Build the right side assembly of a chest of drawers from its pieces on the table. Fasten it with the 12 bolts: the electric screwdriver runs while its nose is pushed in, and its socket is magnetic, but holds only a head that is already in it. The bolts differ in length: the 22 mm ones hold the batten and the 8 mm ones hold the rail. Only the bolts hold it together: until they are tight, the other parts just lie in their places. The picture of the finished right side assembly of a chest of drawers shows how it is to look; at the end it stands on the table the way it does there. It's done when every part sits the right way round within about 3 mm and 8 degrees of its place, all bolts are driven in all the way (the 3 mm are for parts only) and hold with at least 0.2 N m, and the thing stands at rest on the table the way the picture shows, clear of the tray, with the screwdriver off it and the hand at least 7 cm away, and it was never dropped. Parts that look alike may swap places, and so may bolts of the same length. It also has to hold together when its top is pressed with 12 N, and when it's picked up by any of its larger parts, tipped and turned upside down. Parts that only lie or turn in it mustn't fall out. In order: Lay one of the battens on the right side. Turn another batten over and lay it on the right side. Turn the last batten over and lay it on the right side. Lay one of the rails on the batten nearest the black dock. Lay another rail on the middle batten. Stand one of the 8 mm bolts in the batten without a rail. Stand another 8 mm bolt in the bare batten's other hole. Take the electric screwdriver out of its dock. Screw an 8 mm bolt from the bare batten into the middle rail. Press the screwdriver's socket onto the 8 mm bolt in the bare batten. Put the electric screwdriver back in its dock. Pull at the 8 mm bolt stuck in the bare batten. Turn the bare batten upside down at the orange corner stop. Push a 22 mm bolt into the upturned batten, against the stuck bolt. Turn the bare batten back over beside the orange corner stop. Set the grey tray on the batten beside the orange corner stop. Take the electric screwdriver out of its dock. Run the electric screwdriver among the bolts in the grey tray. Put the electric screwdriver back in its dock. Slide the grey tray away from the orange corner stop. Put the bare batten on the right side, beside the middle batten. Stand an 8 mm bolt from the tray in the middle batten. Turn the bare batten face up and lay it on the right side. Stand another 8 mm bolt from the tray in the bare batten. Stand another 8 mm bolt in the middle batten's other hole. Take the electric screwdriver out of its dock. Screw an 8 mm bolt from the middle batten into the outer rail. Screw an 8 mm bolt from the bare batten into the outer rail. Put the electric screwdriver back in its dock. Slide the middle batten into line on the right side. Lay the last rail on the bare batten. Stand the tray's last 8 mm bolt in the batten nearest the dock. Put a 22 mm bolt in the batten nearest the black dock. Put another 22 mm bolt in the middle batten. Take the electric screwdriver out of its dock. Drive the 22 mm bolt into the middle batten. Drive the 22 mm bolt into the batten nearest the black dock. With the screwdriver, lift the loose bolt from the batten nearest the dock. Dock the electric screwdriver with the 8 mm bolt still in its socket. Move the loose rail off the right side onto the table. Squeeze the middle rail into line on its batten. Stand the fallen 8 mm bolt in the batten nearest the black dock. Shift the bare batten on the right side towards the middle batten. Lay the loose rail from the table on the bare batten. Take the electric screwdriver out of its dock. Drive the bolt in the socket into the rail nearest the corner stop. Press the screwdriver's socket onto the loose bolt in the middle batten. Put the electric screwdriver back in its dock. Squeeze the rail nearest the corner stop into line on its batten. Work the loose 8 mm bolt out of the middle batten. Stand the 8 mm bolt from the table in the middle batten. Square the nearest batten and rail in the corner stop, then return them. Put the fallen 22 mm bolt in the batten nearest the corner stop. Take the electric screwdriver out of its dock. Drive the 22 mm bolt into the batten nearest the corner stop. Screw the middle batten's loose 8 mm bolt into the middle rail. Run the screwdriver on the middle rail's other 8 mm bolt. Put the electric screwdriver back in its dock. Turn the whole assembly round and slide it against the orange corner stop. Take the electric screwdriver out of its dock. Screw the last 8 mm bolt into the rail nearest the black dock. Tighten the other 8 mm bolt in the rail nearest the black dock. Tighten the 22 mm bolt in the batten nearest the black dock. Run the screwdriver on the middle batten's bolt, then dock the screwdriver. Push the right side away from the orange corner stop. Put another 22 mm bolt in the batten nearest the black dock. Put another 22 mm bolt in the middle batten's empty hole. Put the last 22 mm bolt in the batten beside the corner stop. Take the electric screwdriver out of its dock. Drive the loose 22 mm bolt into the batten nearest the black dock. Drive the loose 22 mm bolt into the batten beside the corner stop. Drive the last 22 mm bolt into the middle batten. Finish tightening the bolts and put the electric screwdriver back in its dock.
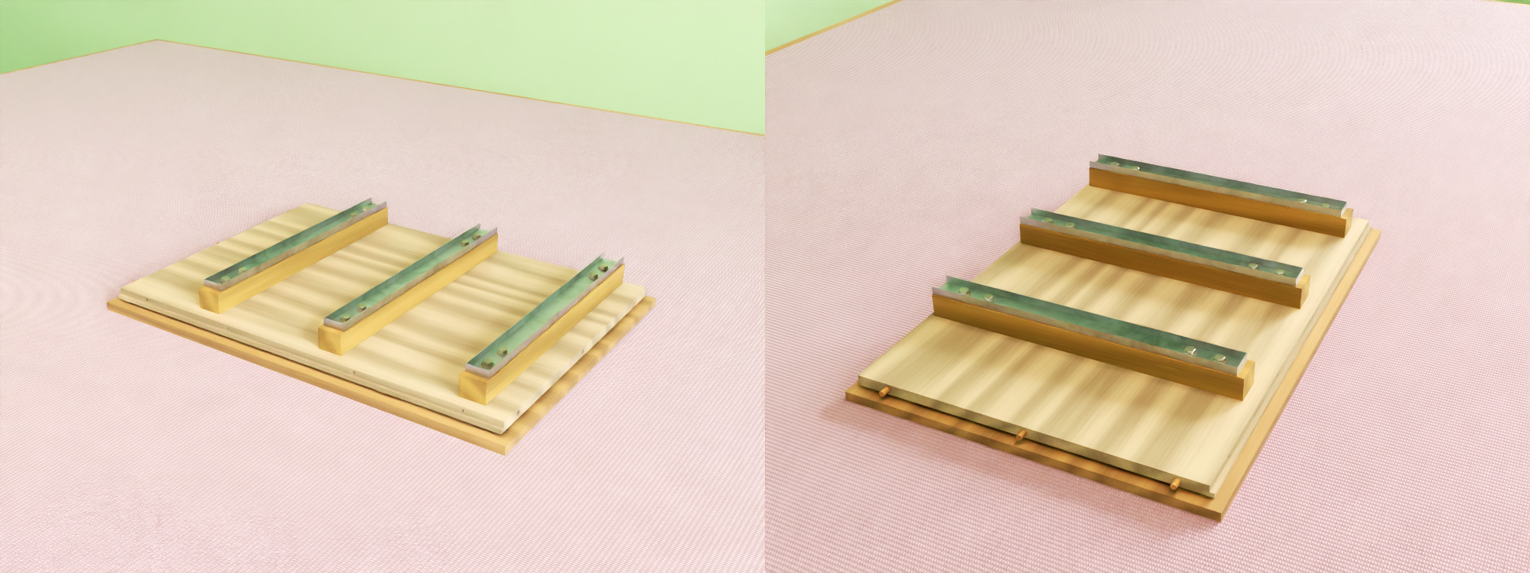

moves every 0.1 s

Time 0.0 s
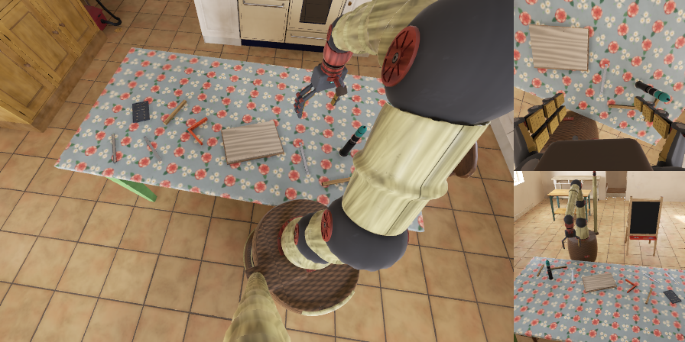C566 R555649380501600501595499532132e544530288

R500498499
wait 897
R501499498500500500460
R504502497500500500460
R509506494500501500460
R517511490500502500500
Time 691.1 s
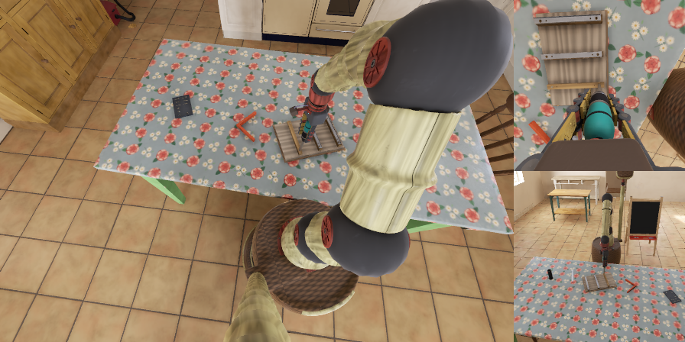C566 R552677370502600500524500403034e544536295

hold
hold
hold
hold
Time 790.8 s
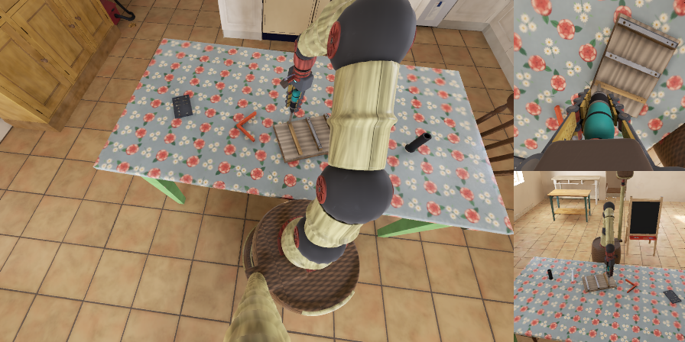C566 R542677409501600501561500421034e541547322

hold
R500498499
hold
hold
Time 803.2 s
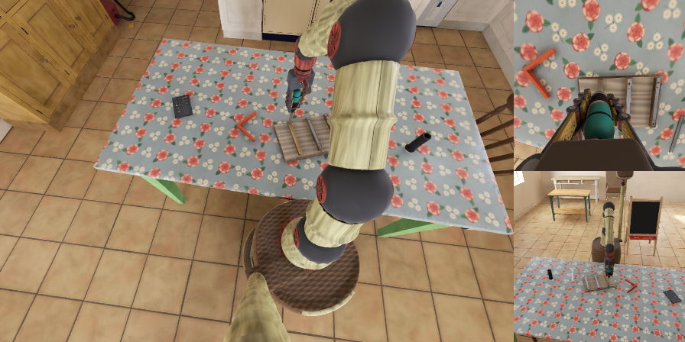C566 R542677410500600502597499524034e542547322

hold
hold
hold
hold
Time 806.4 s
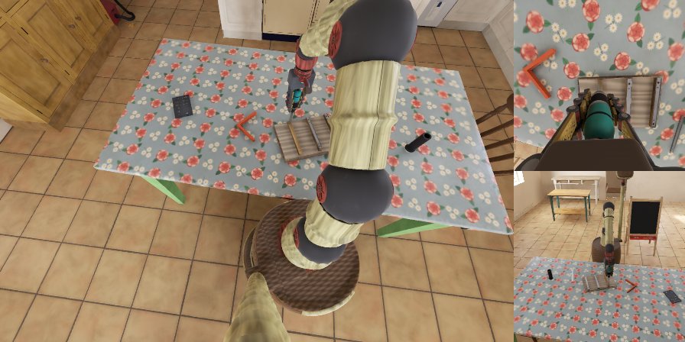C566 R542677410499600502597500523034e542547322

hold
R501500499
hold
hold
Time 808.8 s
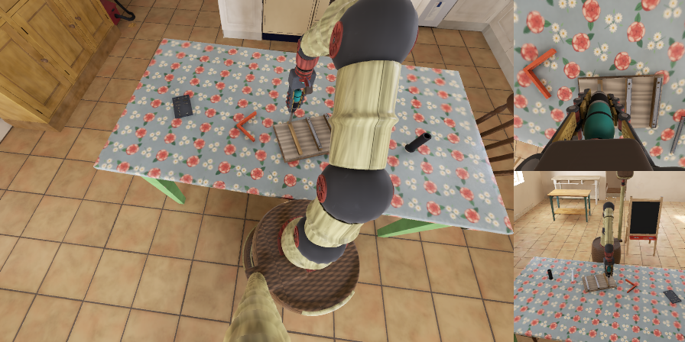C566 R543677410499600502597501523034e542547322

hold
hold
hold
hold
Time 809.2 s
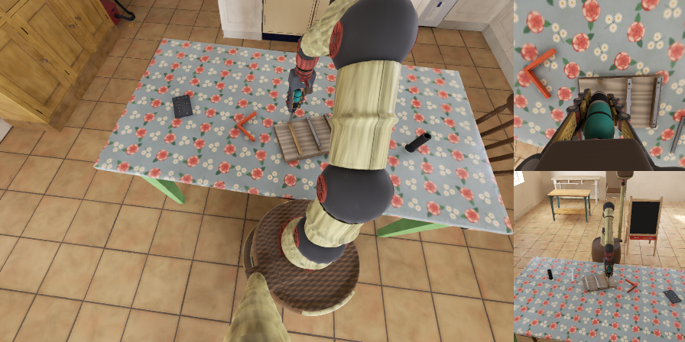C566 R543677410499600502597501523034e542547322

hold
hold
hold
hold
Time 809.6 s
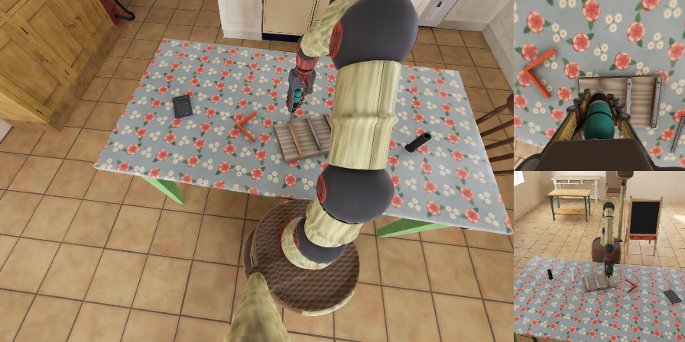C566 R543677410499600502597501523034e542547322

hold
hold
hold
hold
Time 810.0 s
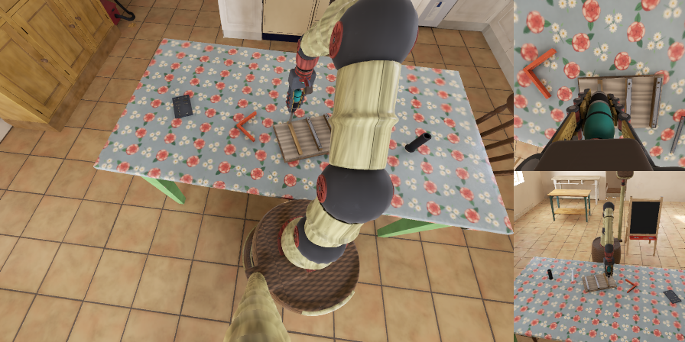C566 R543677410499600502597501523034e542547322

hold
hold
hold
hold
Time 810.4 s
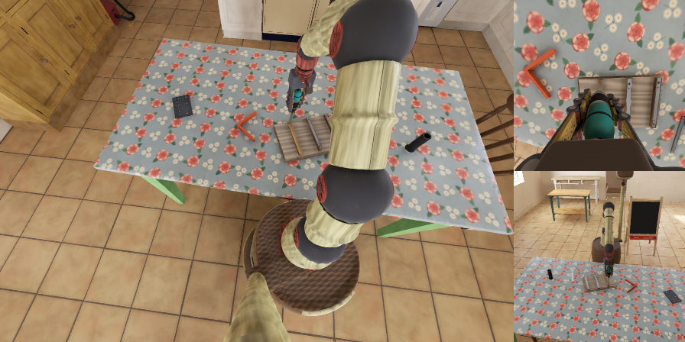C566 R543677410499600502597501523034e542547322

hold
hold
hold
hold
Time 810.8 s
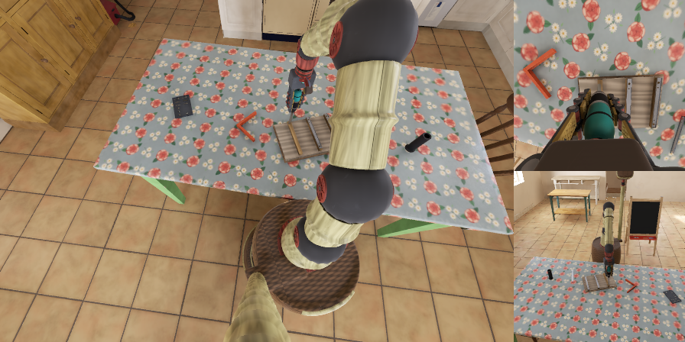C566 R543677410499600502597501523034e542547322

hold
hold
hold
hold
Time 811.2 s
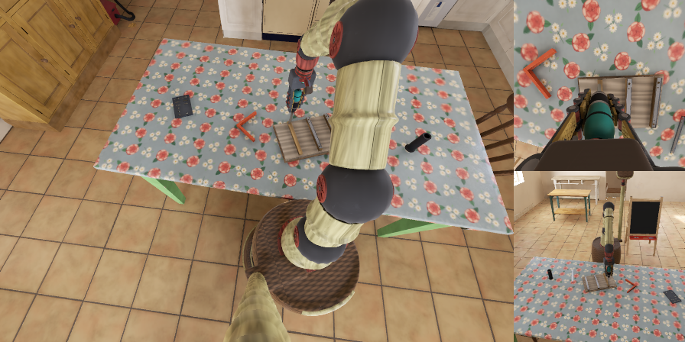C566 R543677410499600502597501523034e542547322

hold
hold
hold
hold
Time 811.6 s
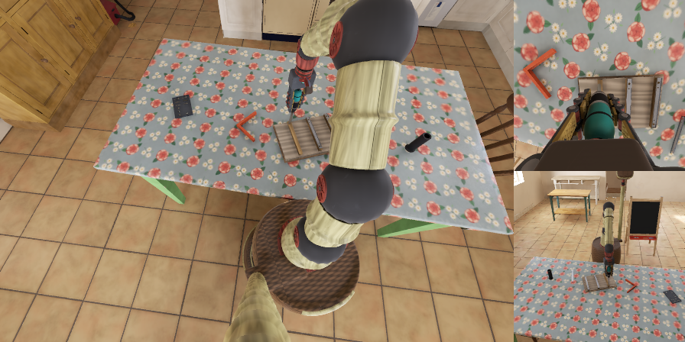C566 R543677410499600502597501523034e542547322

hold
hold
hold
hold
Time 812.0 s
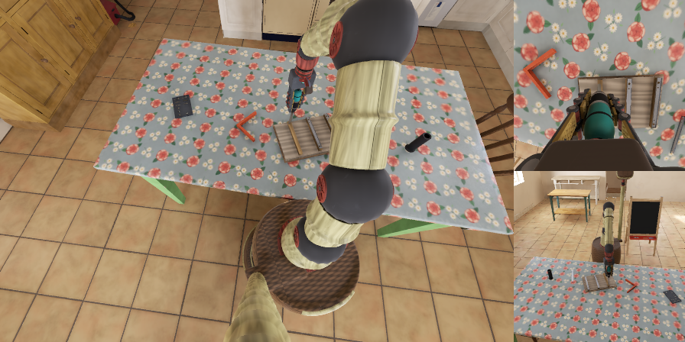C566 R543677410499600502597501523034e542547322

hold
hold
hold
hold
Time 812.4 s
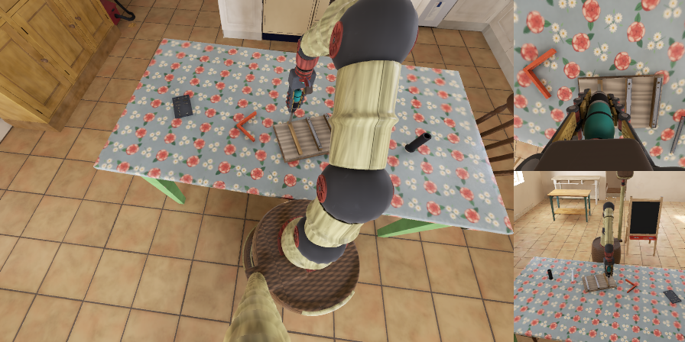C566 R543677410499600502597501523034e542547322

hold
hold
hold
hold
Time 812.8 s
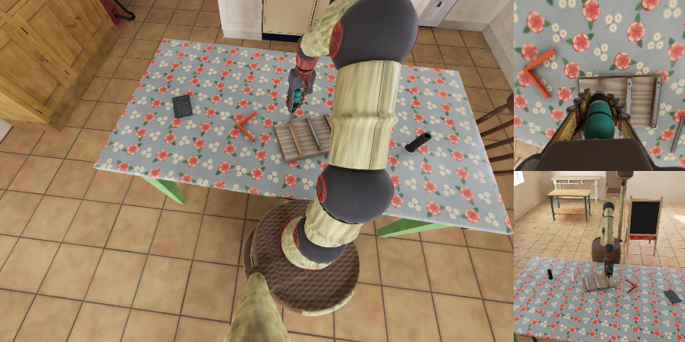C566 R543677410499600502597501523034e542547322

hold
hold
hold
hold
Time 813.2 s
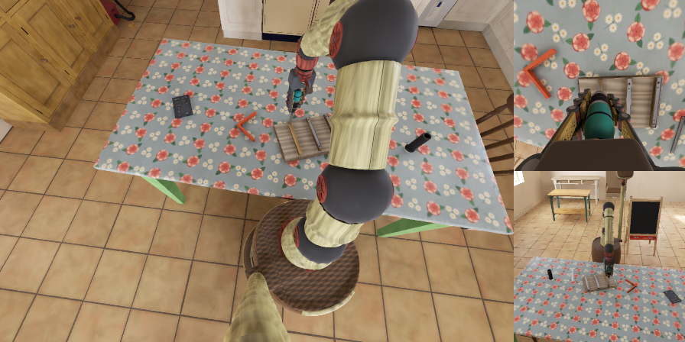C566 R543677410499600502597501523034e542547322

hold
hold
hold
hold
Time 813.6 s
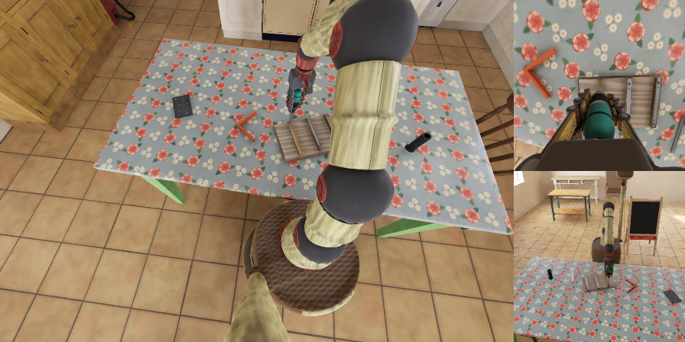C566 R543677410499600502597501523034e542547322

hold
hold
hold
hold
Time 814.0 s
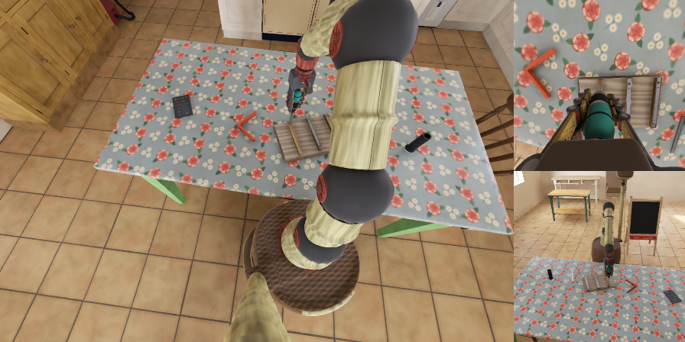C566 R543677410499600502597501523034e542547322

hold
hold
hold
hold
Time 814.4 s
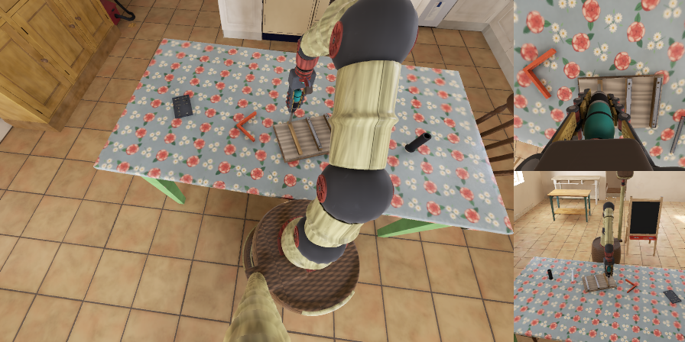C566 R543677410499600502597501523034e542547322

hold
hold
hold
hold
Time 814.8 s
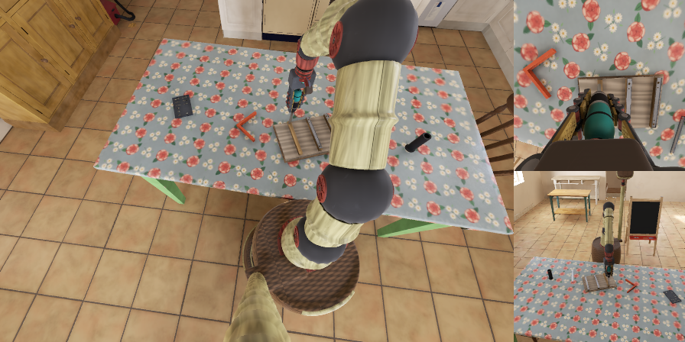C566 R543677410499600502597501523034e542547322

hold
hold
R501500499500498498500
R501500499500496498500
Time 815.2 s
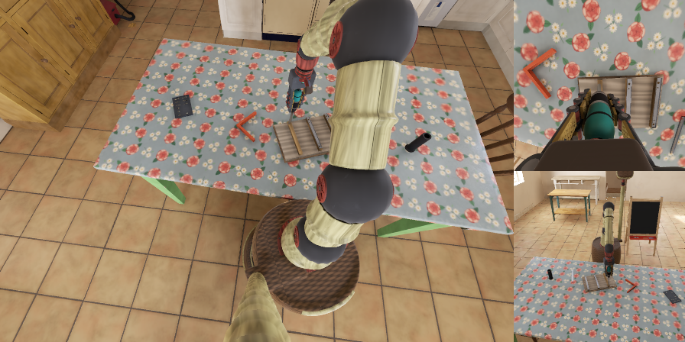C566 R542677410499600502597501524034e542547323

R501499499500494498500
R501499499500491498500
R502499499501488498500
R502500499501485499500
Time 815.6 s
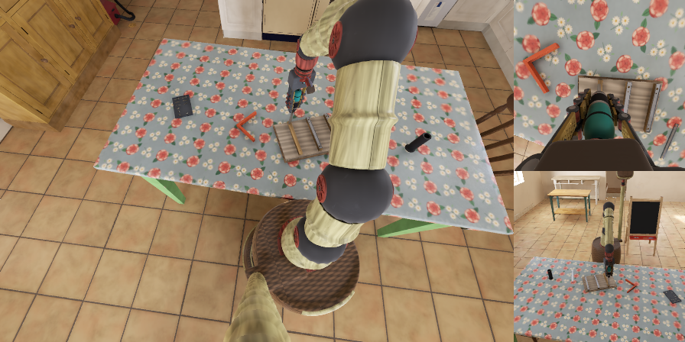C566 R542677410499600501594500534034e542547322

R502499499500484499500
R501500500500483498500
R501500499500483498500
R501500499501483498500
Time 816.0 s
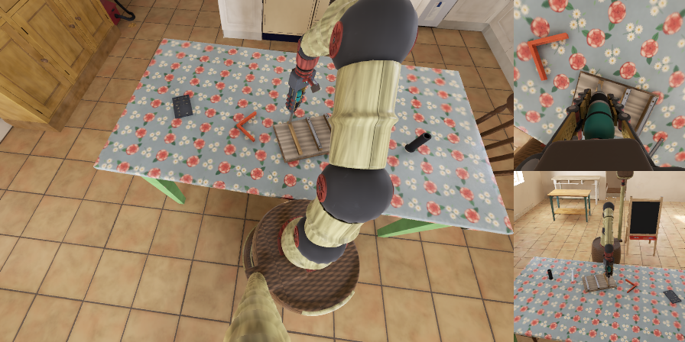C566 R542677410498600501582501558034e543548323

R501499499501484498500
R501499500500484498500
R501499500500485498500
R501500499500488498500
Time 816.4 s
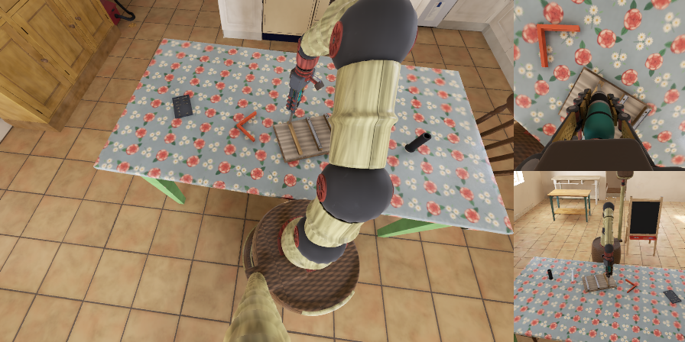C566 R542677410498600501567500575034e543548323

R501499499501491498500
R501499499501494498500
R501499499
hold
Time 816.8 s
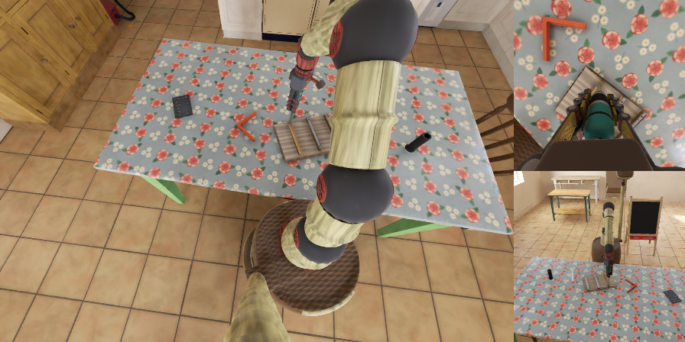C566 R542677410498600501560500580034e543548323

R501500499500499498500
hold
hold
R501499499
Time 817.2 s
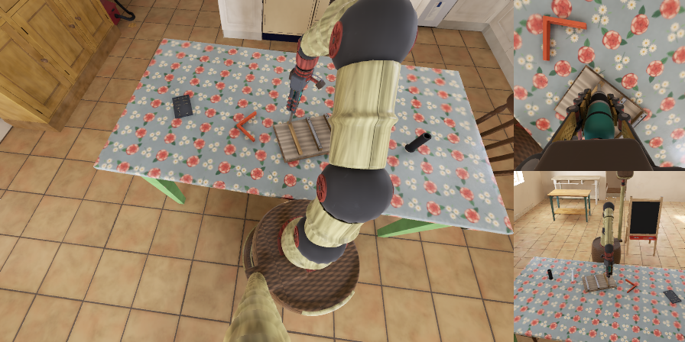C566 R542677410499600501559500581034e543548323

hold
hold
hold
hold
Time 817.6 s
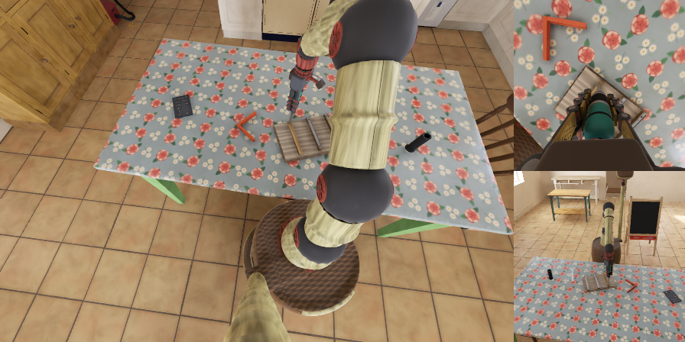C566 R542677410499600501559500581034e542548323

hold
hold
R501499499500501499500
R501499499500502499500
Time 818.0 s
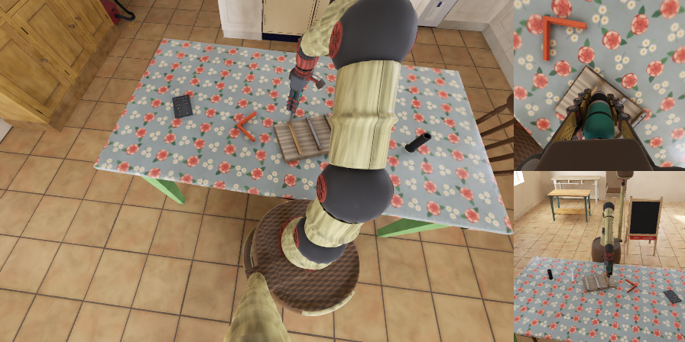C566 R542677410499600501559500580034e543548323

R501499499500505498500
R501500499500508498500
R501500499500511498500
R501500499500514499500
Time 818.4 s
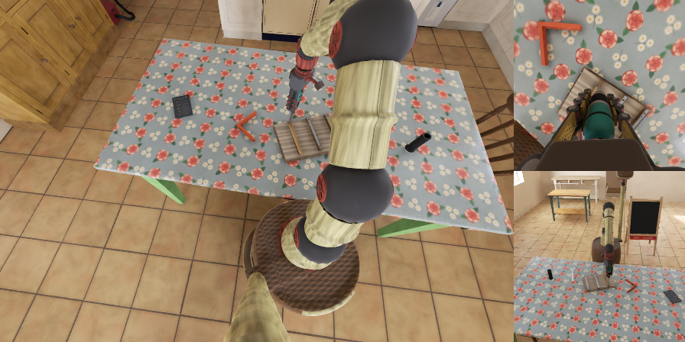C566 R542677410499600501568500574034e542548323

R502499499500517499500
R501499499500518499500
R501499499500518498500
R501499499501518498500
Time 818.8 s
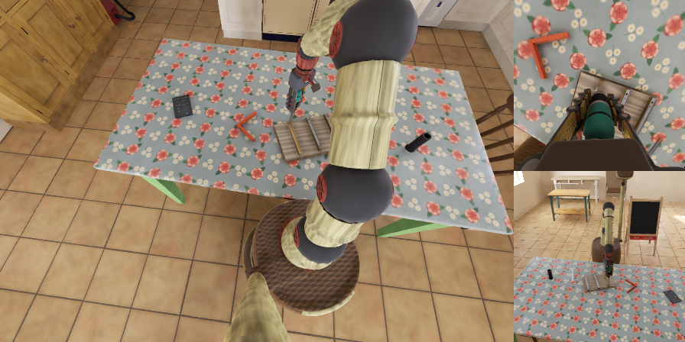C566 R542677410499600501584500554034e542548323

R501499498501518498500
R501499499500517498500
R501500499500517498500
R501500499500518499500
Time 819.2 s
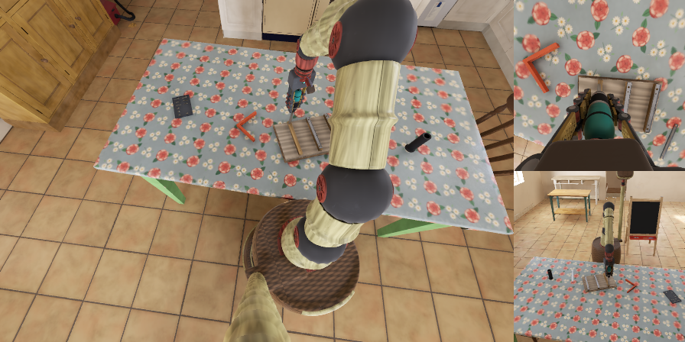C566 R542677410499600501595500531034e542547323

R501499499500518499500
R501499499500518499500
R501500499500518498500
R501500499500518498500
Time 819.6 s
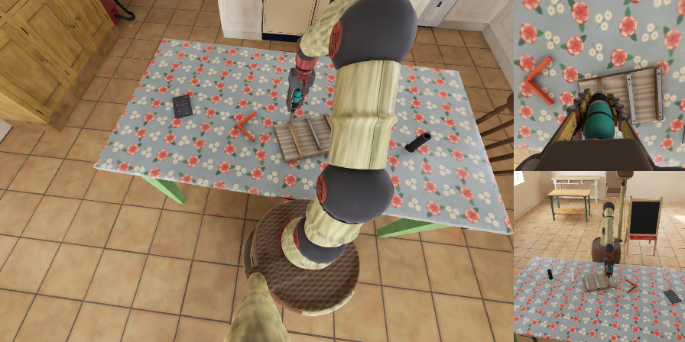C566 R542677410499600501600500505034e542548323

R501499499500518498500
R501499499501518499500
R501499499501517499500
R501499499500517499500
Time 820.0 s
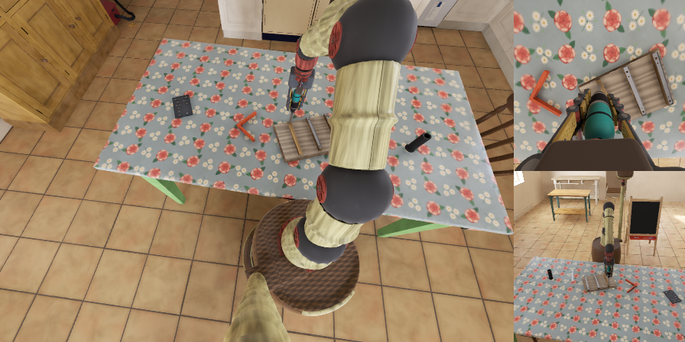C566 R543677410500600502598501480034e542547322

R501499499500517498500
R501499499500515498500
R501499499500511499500
R501499499500507499500
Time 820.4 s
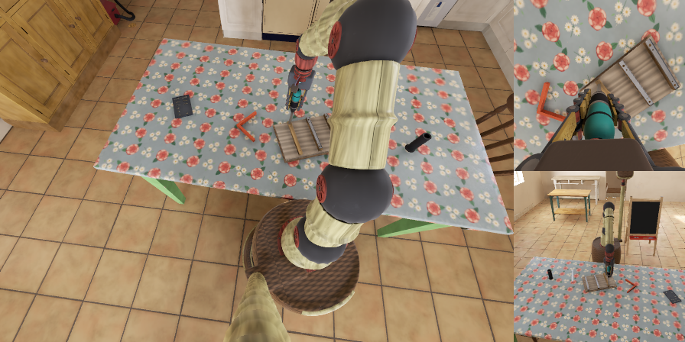C566 R543677410500600501592501460034e542547323

R501499499501505499500
hold
hold
R501499499500500498500
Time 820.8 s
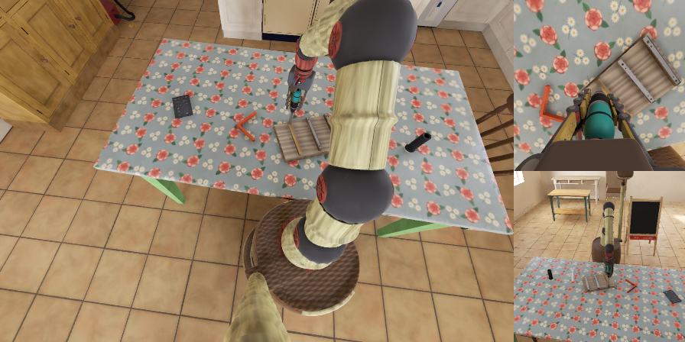C566 R543677409500600501590501456034e542547322

hold
hold
hold
R501499499500499499500
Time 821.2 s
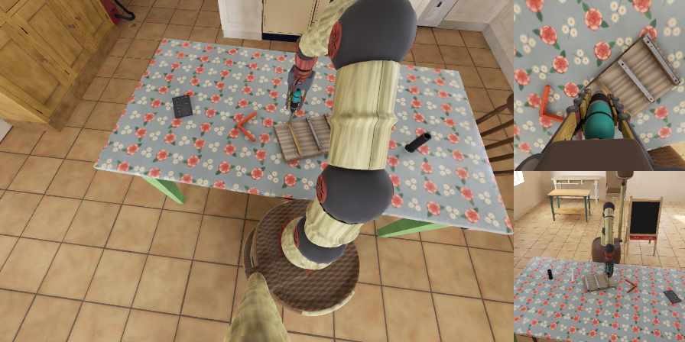C566 R543677409500600501590501456034e542547322

R501499499500497499500
R501499498500494499500
R501499498500491498500
R501500498500488498500
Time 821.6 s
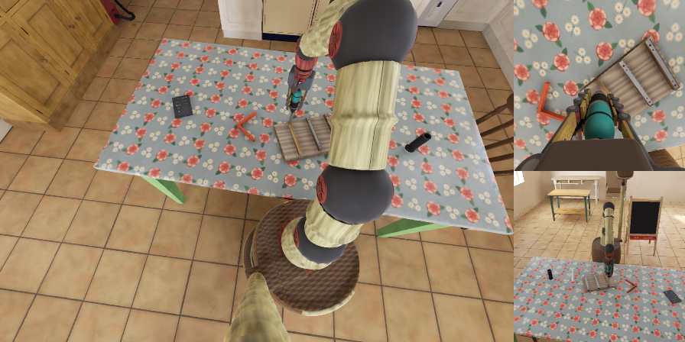C566 R543677409500600501592501461034e542547322

R502500499500486499500
R502500499500484499500
R501499499500483498500
R500499499500483498500
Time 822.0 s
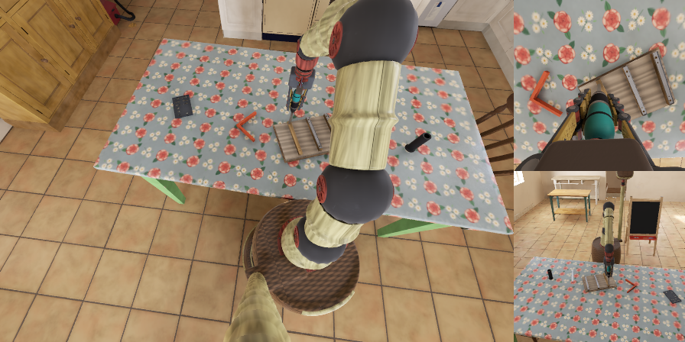C566 R543677409499600502599501485034e542547322

R501500499500484498500
R501500499500484499500
R501499499500484499500
R501499499500485499500
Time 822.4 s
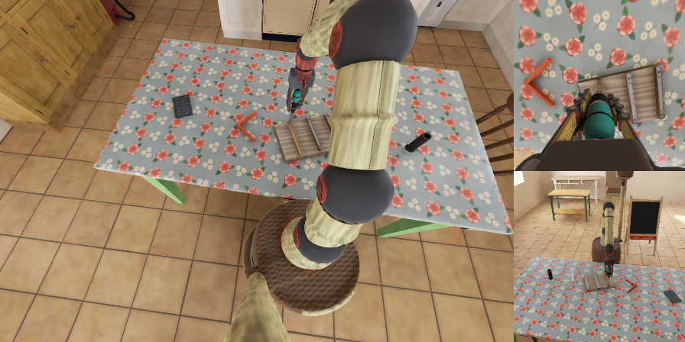C566 R542677410499600502600500508034e542547322

R501499499500487499500
R501499499500491499500
R501499499500494498500
hold
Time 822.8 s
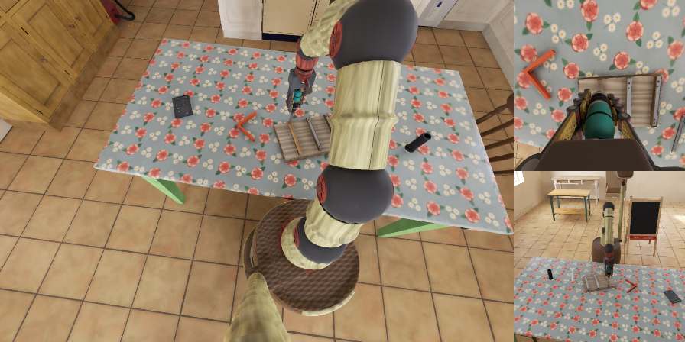C566 R542677410499600502597500522034e542547322

hold
R501499499500499499500
hold
hold
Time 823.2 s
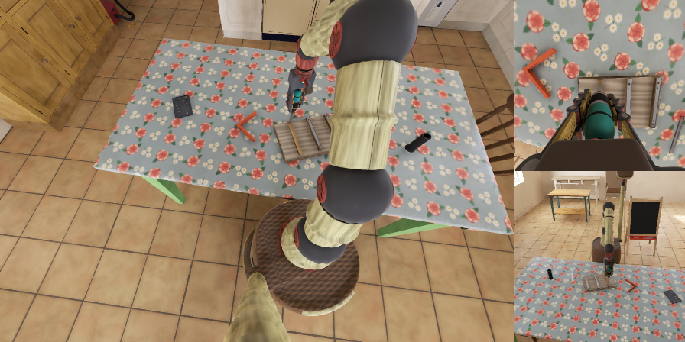C566 R542677410499600502597500524034e542547322

hold
hold
hold
hold
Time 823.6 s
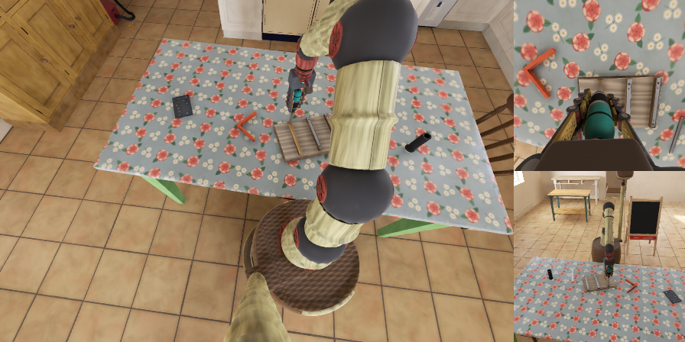C566 R542677410499600502597500524034e542547322

hold
hold
hold
hold
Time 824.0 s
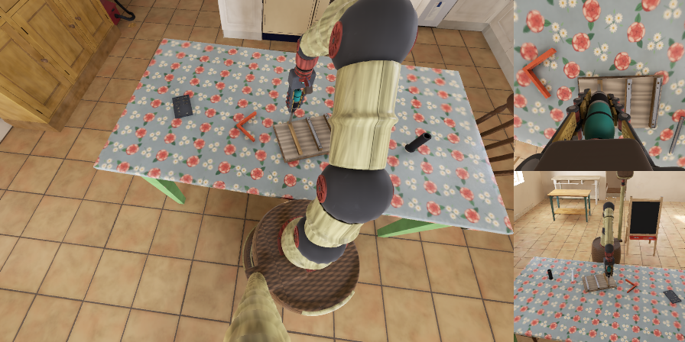C566 R542677410499600502597500524034e542547322

hold
hold
hold
hold
